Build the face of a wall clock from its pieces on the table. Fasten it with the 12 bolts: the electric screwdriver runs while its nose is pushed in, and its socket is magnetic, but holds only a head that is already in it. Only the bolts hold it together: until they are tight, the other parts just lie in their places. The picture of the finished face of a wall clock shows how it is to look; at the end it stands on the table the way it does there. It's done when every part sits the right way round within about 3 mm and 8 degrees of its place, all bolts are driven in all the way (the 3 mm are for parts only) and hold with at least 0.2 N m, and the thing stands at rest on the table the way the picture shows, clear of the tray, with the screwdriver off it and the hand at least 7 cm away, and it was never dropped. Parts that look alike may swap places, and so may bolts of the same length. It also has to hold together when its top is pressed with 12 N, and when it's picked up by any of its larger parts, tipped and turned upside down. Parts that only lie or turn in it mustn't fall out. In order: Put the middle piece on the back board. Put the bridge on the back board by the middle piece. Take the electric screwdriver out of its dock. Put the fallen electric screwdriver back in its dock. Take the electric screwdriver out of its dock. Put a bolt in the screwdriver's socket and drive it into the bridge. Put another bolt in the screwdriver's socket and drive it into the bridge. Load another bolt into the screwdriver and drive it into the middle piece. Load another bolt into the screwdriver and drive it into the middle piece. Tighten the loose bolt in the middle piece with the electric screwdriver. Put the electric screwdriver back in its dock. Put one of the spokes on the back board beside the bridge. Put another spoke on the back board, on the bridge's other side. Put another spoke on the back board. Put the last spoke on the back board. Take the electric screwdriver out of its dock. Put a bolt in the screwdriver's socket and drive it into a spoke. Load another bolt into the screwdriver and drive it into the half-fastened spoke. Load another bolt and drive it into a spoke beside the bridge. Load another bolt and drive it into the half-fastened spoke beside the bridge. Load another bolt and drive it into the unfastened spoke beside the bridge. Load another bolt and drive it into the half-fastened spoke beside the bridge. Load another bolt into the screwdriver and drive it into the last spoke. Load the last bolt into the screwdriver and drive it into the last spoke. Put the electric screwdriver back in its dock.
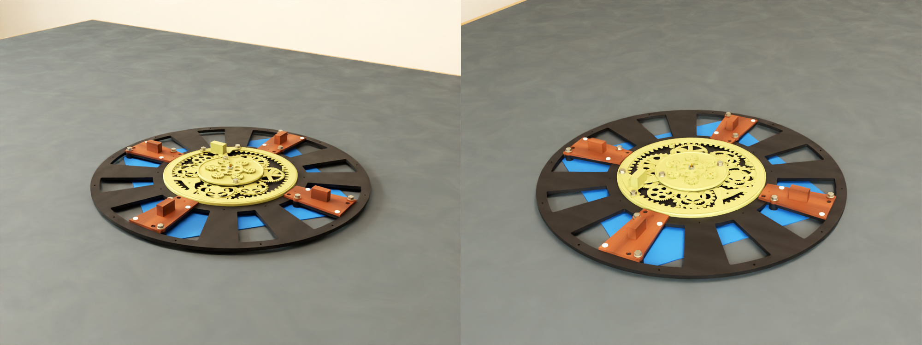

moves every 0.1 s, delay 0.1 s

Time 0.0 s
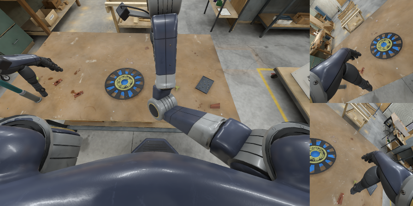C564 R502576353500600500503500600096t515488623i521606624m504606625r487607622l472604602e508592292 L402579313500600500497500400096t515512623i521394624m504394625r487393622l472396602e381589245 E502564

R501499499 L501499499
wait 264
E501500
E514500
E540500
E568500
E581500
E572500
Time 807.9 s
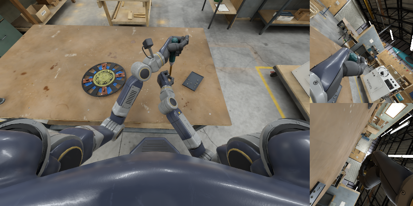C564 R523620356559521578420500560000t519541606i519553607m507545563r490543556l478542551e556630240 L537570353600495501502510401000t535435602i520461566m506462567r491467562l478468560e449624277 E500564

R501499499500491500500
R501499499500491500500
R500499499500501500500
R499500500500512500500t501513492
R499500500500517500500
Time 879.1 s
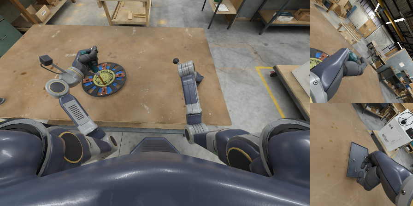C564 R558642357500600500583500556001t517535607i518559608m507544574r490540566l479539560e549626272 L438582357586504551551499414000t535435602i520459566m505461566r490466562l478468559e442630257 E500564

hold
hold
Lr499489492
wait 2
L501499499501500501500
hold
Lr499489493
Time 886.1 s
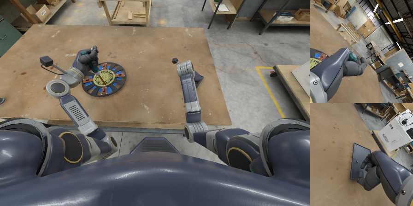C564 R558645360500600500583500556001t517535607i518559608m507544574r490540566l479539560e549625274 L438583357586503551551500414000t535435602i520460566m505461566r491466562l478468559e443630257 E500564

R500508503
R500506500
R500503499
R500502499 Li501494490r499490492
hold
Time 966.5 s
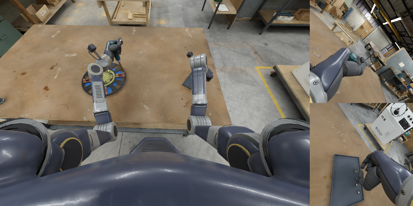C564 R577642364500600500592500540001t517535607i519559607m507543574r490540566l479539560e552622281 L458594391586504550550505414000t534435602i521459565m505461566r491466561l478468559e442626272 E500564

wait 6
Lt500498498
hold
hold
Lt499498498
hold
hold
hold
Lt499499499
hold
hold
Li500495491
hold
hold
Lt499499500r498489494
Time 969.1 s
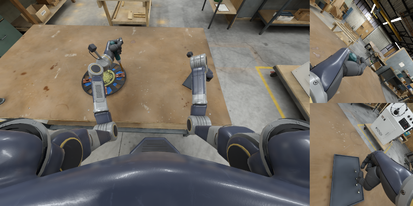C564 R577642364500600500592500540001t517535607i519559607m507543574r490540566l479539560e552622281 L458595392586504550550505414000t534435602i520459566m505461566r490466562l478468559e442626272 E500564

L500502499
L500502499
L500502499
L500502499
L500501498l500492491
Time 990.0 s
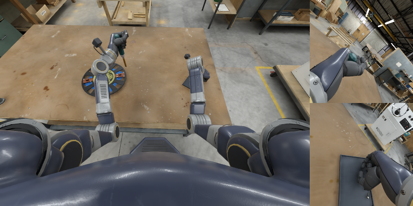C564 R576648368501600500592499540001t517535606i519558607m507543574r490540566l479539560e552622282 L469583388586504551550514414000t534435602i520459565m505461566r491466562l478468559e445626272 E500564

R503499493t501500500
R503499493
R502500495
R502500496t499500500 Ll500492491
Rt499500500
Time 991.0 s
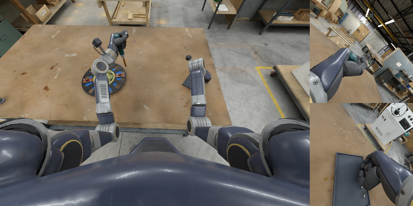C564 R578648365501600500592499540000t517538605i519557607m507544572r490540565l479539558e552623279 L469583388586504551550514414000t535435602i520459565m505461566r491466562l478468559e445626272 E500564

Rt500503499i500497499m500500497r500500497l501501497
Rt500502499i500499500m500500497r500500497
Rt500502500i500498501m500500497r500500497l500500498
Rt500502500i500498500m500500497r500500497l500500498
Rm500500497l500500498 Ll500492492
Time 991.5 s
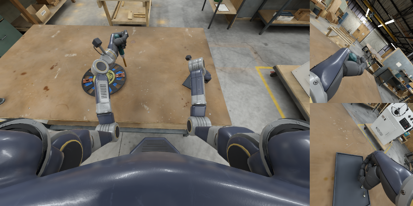C564 R578648365501600500592499540000t518540604i519553605m507544567r491540560l479540554e552623280 L469583388586504551550514414000t535435602i521459565m505461566r491466562l478468559e445626272 E500564

Rt500503499i500498500m500500497r499501498l500501498
Rm500501498
Ri500498500l500501499
Rt500503499i500498500m500501499r500501499l500501499 Lm501494490
hold
Rr500502499
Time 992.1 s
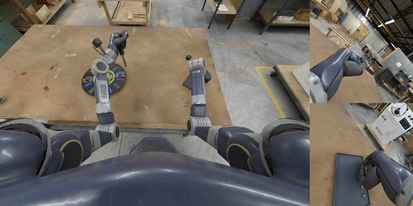C564 R578648365501600500592499540000t518541605i519552606m507545563r490541557l478542551e552623280 L469583388586504551550514414000t535435602i521459565m506461566r491466562l478468559e445626272 E500564

R500500499500500501500t501504498i501497499
Li500495490
Ri500497499 Lm500494489
hold
R500499499 Lm499494490l501492492
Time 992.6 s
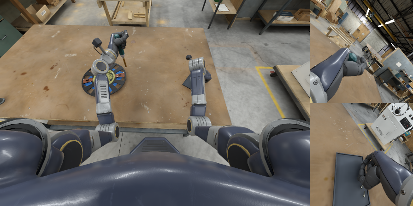C564 R578648365500600500592500540000t518541605i519552606m507545563r490543556l478542551e552623280 L469583388586504551550514414000t535435602i520459565m506461566r491466562l478468559e445626272 E500564

hold
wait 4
Rt500503499i500498499m500500501r500500501l500500501 Lr498490493
Rt500499500i500502500m500499505r500500503
Rt500495501i499506501m499499509r500498508l501498504 Ll500492492
Rt500493501i499507501m499499506r500498505l501498507
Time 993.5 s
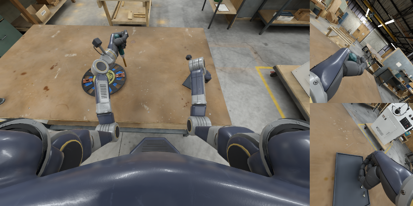C564 R578648365500600500592500540000t518540605i519554606m507544566r490542558l478542552e552623280 L469583388586504551550514414000t535435602i520459565m505461566r490466561l478468559e445626272 E500564

Rt500495501r500499503 Lr499489493
Rm500500502r500500502l500499504 Lm500494489
Rl500500502 Lt499499499
Rm500500502r500500502l500500501
R500496499m500500502r500500502
R500493499m500500502
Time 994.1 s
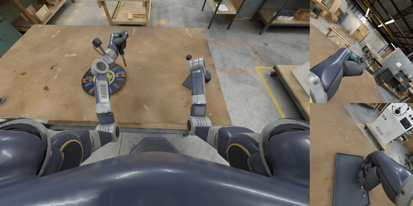C564 R578648365500600500592500540002t518534606i518560607m506543572r490541564l479539559e552623280 L469583388586504551550514414000t534435602i520459565m505461566r490466561l478468559e445626272 E500564

R501488497
R503483494 Li501495491
R504482491
R504482490
R504486491
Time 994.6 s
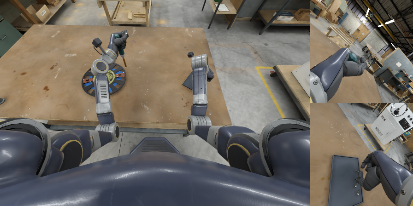C564 R578641363500600500592500540002t518534606i518560607m506543574r490541566l479539559e552622280 L469583388586504551550514414000t534435602i520459566m505461566r490466561l478468559e445626272 E500564

R503491493
R501495496 Lr499489494
hold
R500499499
Lt500498499
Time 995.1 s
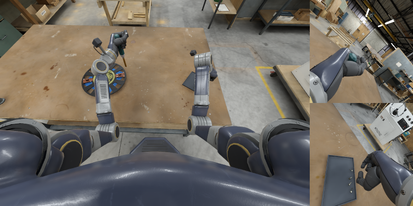C564 R580637361500600500592500540002t518534606i518560607m506543574r490541566l479539559e552622280 L469583388586504551550514414000t535435602i521459566m505461566r491466562l478468559e444626272 E500564

hold
hold
hold
hold
hold
hold
hold
Lr499489493
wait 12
Li500495490
Lt499499500
hold
hold
Lt499498499i501495490
hold
hold
hold
hold
R500500499500498500500t500501499i500499499 Lt499498498
R500500500500494500500t500504498i500496498m500500498r500500498l500500498
R501501501501487500500t501505498i501495498m500500497r500500497
R502503502501479500500m500500497r500500497l501500497 Lr499490493
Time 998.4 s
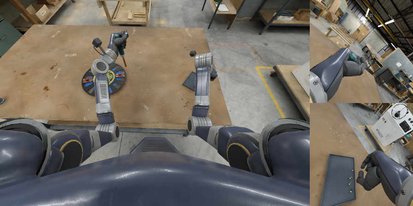C564 R580637361500600500589500546000t518537605i519558606m506543573r490541565l479539558e553623280 L469583388586504551550514414000t534435602i520459565m505461566r491466562l478468559e445626272 E500564

R502504503500475500500t500503499m500500497r500500497 Lt500498499
R501504503500473500500t499497502i499503502m500500502r500500502l500500502 Ll500492491
R501504503501472500500t499496502m500500502r500499503
R501504503501472500500m500500502l500500502
R501504502500473500500m500500502r500500502l500500501
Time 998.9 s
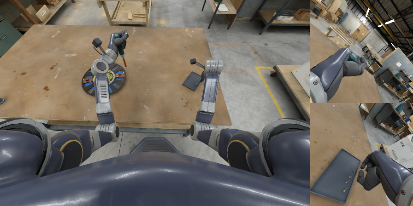C564 R580640363500600500556500583000t518536606i518558607m506543572r490540565l479539559e556625273 L469583388586504551550514414000t535435602i520459565m505461566r491466561l478468559e444626272 E500564

R502504502501474500500
R502503502501478500500
R501502501500485500500m500501501
R500500501500492500500 Ll500492492
hold
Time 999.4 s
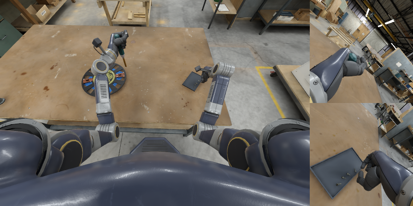C564 R581642365500600500520500598001t517535606i518559608m506543574r490540566l479539559e559626272 L468583388586504551550514414000t535435602i520459565m505461566r491466561l478468559e444626272 E500564

hold
hold
Lr498489494
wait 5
Lr499489493
hold
hold
hold
hold
Lt499499498
Ll501492492
hold
hold
hold
hold
Lt499499500
hold
hold
Lt500498500m501494489
hold
Ll500492492
hold
R499500499 Lm500494489
R498501500 Lr499489493
R495503501
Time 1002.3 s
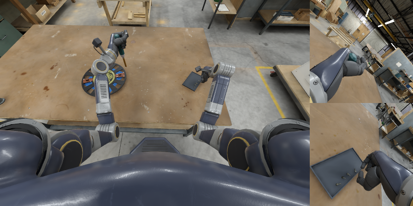C564 R581642365500600500520500598001t517535606i518559608m506544574r490540566l479539559e559626272 L468583388586504551550514414000t535435602i520459565m506461566r490466562l478468559e444626272 E500564

R492506502
R491509503 Lm499494489
R493509503 Lt499498498
R495508502
R497507500
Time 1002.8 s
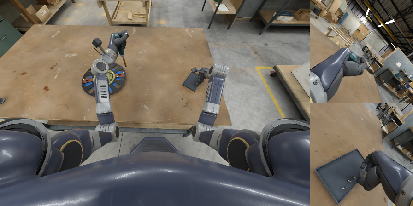C564 R577647367500600500520500598001t517535606i518559608m506544574r490540566l479539559e558626271 L469583388586504551550514414000t534435602i520459565m505461566r491466561l478468559e444626272 E500564

R499505499
R500503499
hold
Lr499489494
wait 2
Ri500500501
R501500499
R502500499 Lm500494489
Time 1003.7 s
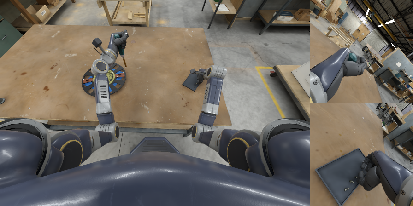C564 R577648367500600500520500598001t517535606i518559608m506544574r490540566l479539559e558626271 L469583388586504551550514414000t534435602i520459565m505461566r491466562l478468559e444626272 E500564

R504500498
R506499498
R507499498
R505499498
R503499498
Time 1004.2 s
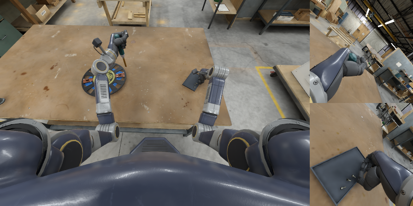C564 R579648367500600500520500598001t518535606i518558608m506544574r490540566l479539559e558626271 L469583388586504551550514414000t534435602i520459565m505461566r491466562l478468559e444626272 E500564

R502500498 Lr499490493
Ri500499499
Rt500502499i501496498m500500499r500500499l500500499
Rt500503499i501495498m500500497r500500497l500500497
Rt500504498i501495498m500500497l501500497
Rt500504499m500500497r500500497
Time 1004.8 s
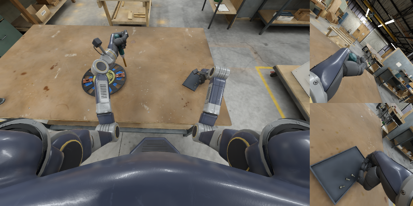C564 R580648366500600500520500598000t518538605i519555607m506544573r490540565l479539558e558626271 L469583388586504551550514414000t534435602i520459565m505461566r491466561l478468559e444626272 E500564

Ri500498499m500500497r500500497l501501498
Ri500498499m500500497r500500497l500500498 Lt500499500
Rm500500497r500500497l500500498
Rt500501500i500498500m500500497r500500497l500500498
Rt500500501i500499500m500500497r500501498
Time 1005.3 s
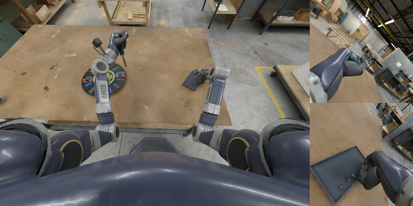C564 R580648366500600500520500598000t518540605i519553606m507544568r490540560l479540554e558626271 L469583388586504551550514414000t535435602i520459565m505461566r491466561l478468559e444626272 E500564

R500500499m500500499l500501500 Lr498489493
Rt500499500i500501500m500500501r499501501 Lt499498498
Rt500501499i501498499m500500503r499500502l500500502
Rt500504498i501496498m500500501r500501500l500500501
Rt500504499m500501498r500501498l500501499
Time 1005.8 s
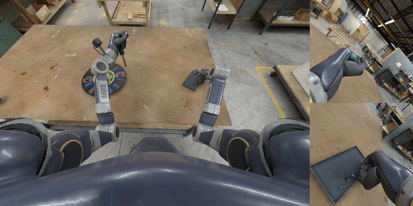C564 R580648366500600500520500598000t518540605i519554607m507544567r490541560l479540554e558626271 L469583388586504551550514414000t534435602i520459565m505461566r490466561l478468559e444626272 E500564

Rm500500497l500501498
Rm500500497r500501498l500501498
R500500500i500496498m500501497r500501498l500500498 Li500495491
Rm500501498 Lr499489494
Rl500500499
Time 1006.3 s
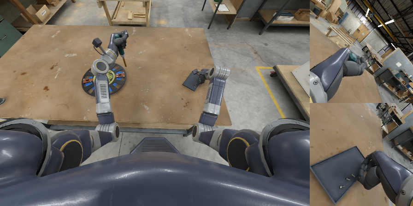C564 R580648366500600500520500598000t518540605i519553607m507545564r490543557l478542552e558626271 L469583388586504551550514414000t534435602i520459566m505461566r490466561l478468559e445626272 E500564

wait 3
Rt501506497i501494497
R500498499t501510494i502490494m500500501l501500501
R500496499t502514492i503487492l501500500
R500491499
R500486499t502514491i503487491m500500499 Lt500499500r499489493
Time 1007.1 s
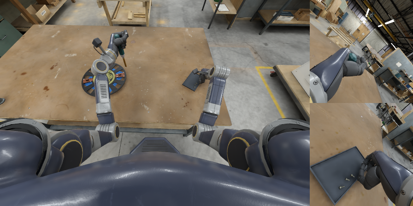C564 R580647366500600500520500598000t518540606i519553607m507545564r490543556l478542551e558626271 L468583388586504551550514414000t534435602i520459566m505461566r490466562l478468559e444626272 E500564

R500486499 Li501495490
R500489499t502514491
R500493499
hold
hold
